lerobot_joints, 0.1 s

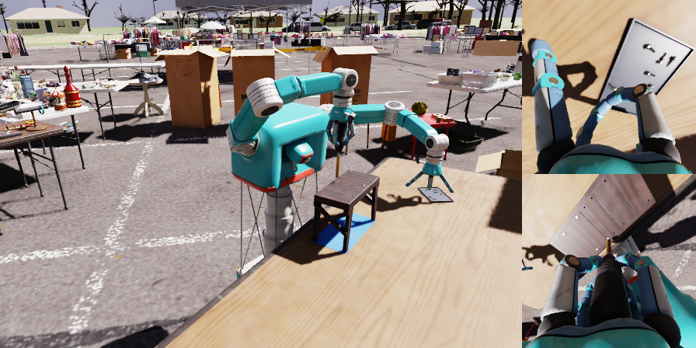R joints 128 51 -83 98 -52 94 64, 385 -101 340, 0 -2 -100, -98 -18 0, 28, tips 0 -21 122, 20 0 123, 0 21 122, -20 0 122. L joints 79 66 -82 80 -84 76 141, 541 383 41, 0 -1 -100, -37 93 -1, 0, tips 0 5 110, 89 0 115, 0 -5 109, -89 0 115. Torso joints 341. Base. Camera 1070 -1144 722, -67 64 -38, 70 71 -2
{"right_j1.pos": 127.8, "right_j2.pos": 51.1, "right_j3.pos": -83.2, "right_j4.pos": 98.1, "right_j5.pos": -52.4, "right_j6.pos": 94.1, "right_j7.pos": 63.6, "right_grip.pos": 22, "right_thumb_x.pos": 0.0, "right_thumb_y.pos": -20.6, "right_thumb_z.pos": 122.3, "right_index_x.pos": 20.3, "right_index_y.pos": 0.0, "right_index_z.pos": 122.7, "right_middle_x.pos": 0.0, "right_middle_y.pos": 20.6, "right_middle_z.pos": 122.3, "right_ring_x.pos": -20.1, "right_ring_y.pos": 0.0, "right_ring_z.pos": 122.2, "left_j1.pos": 78.9, "left_j2.pos": 66.1, "left_j3.pos": -82.3, "left_j4.pos": 79.6, "left_j5.pos": -83.6, "left_j6.pos": 75.7, "left_j7.pos": 140.6, "left_grip.pos": 0, "left_thumb_x.pos": 0.0, "left_thumb_y.pos": 5.0, "left_thumb_z.pos": 110.1, "left_index_x.pos": 89.1, "left_index_y.pos": 0.0, "left_index_z.pos": 114.6, "left_middle_x.pos": 0.0, "left_middle_y.pos": -4.7, "left_middle_z.pos": 109.2, "left_ring_x.pos": -89.0, "left_ring_y.pos": 0.0, "left_ring_z.pos": 114.6, "t1.pos": 341.3, "forward.pos": 0.0, "left.pos": 0.0, "turn_left.pos": 0.0}

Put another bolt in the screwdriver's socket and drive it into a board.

{"right_j1.pos": 128.5, "right_j2.pos": 51.0, "right_j3.pos": -82.8, "right_j4.pos": 96.6, "right_j5.pos": -51.7, "right_j6.pos": 95.5, "right_j7.pos": 63.1, "right_grip.pos": 10, "right_thumb_x.pos": 1.0, "right_thumb_y.pos": 2.5, "right_thumb_z.pos": 109.3, "right_index_x.pos": -12.8, "right_index_y.pos": 0.0, "right_index_z.pos": 99.7, "right_middle_x.pos": 4.0, "right_middle_y.pos": -11.4, "right_middle_z.pos": 101.2, "right_ring_x.pos": 9.9, "right_ring_y.pos": 0.0, "right_ring_z.pos": 103.1, "left_j1.pos": 78.9, "left_j2.pos": 66.2, "left_j3.pos": -82.3, "left_j4.pos": 79.7, "left_j5.pos": -83.6, "left_j6.pos": 75.6, "left_j7.pos": 140.6, "left_grip.pos": 0, "left_thumb_x.pos": 0.0, "left_thumb_y.pos": 3.7, "left_thumb_z.pos": 109.2, "left_index_x.pos": 89.3, "left_index_y.pos": 0.0, "left_index_z.pos": 114.6, "left_middle_x.pos": 0.0, "left_middle_y.pos": -2.8, "left_middle_z.pos": 108.2, "left_ring_x.pos": -89.4, "left_ring_y.pos": 0.0, "left_ring_z.pos": 114.9, "t1.pos": 341.4, "forward.pos": 0.0, "left.pos": 0.0, "turn_left.pos": 0.0}
